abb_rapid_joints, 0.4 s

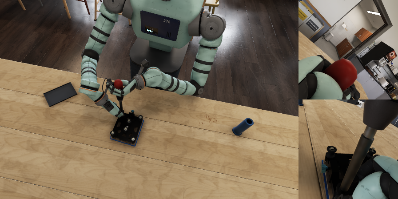R joints 43 24 -21 93 96 -95 23, 491 -49 804, -35 26 -90, 61 79 0, 5, tips 13 27 104, 13 50 105, 6 38 53. L joints 35 12 -36 117 7 -42 134, 494 -94 1008, 21 -97 12, -98 -20 7, 0, tips 12 -44 98, 17 -32 100, 4 -31 98. Torso joints 191. Base. Camera 846 158 1554, -53 -12 -84, -32 94 7
T_ROB_R: MoveAbsJ [42.7,24.3,-21.4,92.8,95.6,-95.2,23.2], vmax, fine, tool0;
T_ROB_R: g_MoveTo 4.6;
T_ROB_R: Set_thumb [13.5,26.9,104.1];
T_ROB_R: Set_index [13.4,50.3,105.3];
T_ROB_R: Set_middle [5.7,37.9,53.0];
T_ROB_L: MoveAbsJ [35.4,11.6,-36.3,117.1,7.0,-42.4,134.5], vmax, fine, tool0;
T_ROB_L: g_MoveTo 0.0;
T_ROB_L: Set_thumb [12.4,-44.1,98.0];
T_ROB_L: Set_index [16.6,-31.8,100.2];
T_ROB_L: Set_middle [4.3,-30.8,97.8];
Set_torso [191.4];
Set_base [0.0,0.0,0.0];

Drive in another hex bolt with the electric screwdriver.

T_ROB_R: g_MoveTo 0.0;
T_ROB_R: Set_thumb [14.6,36.1,101.1];
T_ROB_R: Set_index [14.5,41.4,102.6];
T_ROB_R: Set_middle [5.7,37.4,53.5];
T_ROB_L: MoveAbsJ [34.9,11.6,-36.4,116.8,6.4,-41.2,134.3], vmax, fine, tool0;
T_ROB_L: Set_thumb [20.0,-63.2,86.9];
T_ROB_L: Set_index [14.6,-13.0,85.8];
T_ROB_L: Set_middle [4.0,-31.1,97.5];
Set_base [0.0,-0.1,0.0];
